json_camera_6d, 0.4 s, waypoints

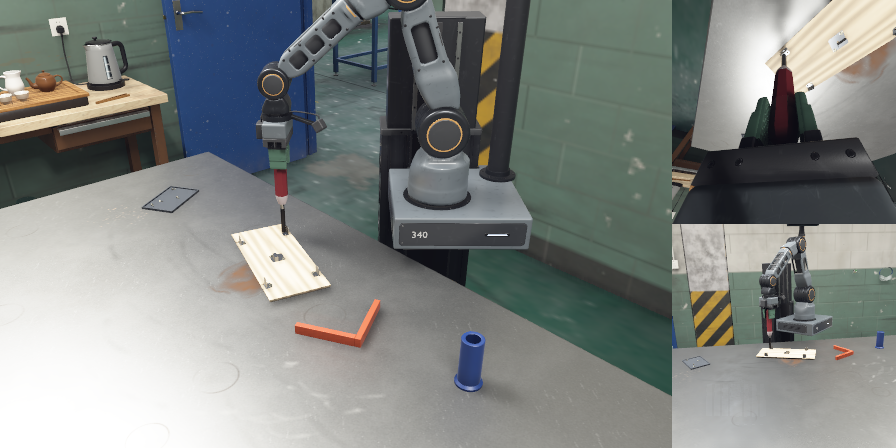R -131 -148 1381, 1 88 48, -10 48 -87, 28. Base. Camera 1477, -2 -88 -47
{"arm": {"position": [-0.131, -0.148, 1.381], "rotation": [0.995, 0.037, -0.091, -0.098, 0.476, -0.874], "gripper": 0.028}, "base": [0.000, 0.000, 0.000]}

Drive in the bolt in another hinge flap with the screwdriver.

{"arm": {"position": [-0.131, -0.148, 1.381], "rotation": [0.995, 0.035, -0.093, -0.098, 0.475, -0.875], "gripper": 0.000}, "base": [0.000, 0.000, 0.000]}
